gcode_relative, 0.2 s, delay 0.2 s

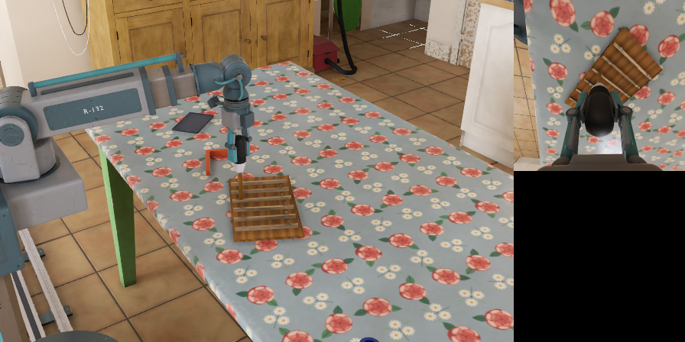R 555 -147 162, 1 0 -100, 96 26 1, 36. Base. Camera -124 -1386 914, 44 75 -50, 86 -52 -2

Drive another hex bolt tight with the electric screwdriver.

G91 G1 X0.0 Y0.0 Z0.0 A0.0 B0.0 C0.0 S20.3
